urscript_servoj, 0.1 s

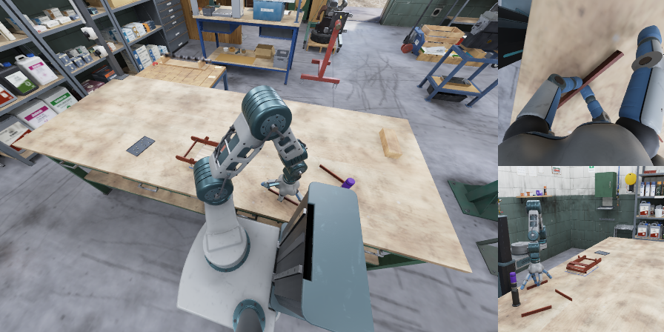R joints 61 86 30 129 0 22 -40, -110 -306 22, 0 0 -100, -30 -95 0, 1, tips 0 -10 158, 114 0 146, 0 10 158, -117 0 145. Torso joints 575. Base. Head -75 54. Camera -41 92 778, 15 -57 -81, -97 -26 0
servoj([1.0661, 1.5037, 0.5169, 2.2496, 0.0004, 0.3769, -0.6965])
rq_move(254)
set_thumb([0.000, -0.010, 0.158])
set_index([0.114, 0.000, 0.146])
set_middle([0.000, 0.010, 0.158])
set_ring([-0.117, 0.000, 0.145])
set_torso([0.575])
set_base([0.000, 0.000, 0.0000])
set_head([-1.3097, 0.9417])

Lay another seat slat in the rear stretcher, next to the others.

servoj([1.0657, 1.5072, 0.4849, 2.2545, 0.0004, 0.4044, -0.6997])
rq_move(255)
set_thumb([0.000, -0.004, 0.156])
set_index([0.110, 0.000, 0.149])
set_middle([0.000, 0.001, 0.154])
set_ring([-0.114, 0.000, 0.147])
set_base([0.000, 0.000, 0.0005])
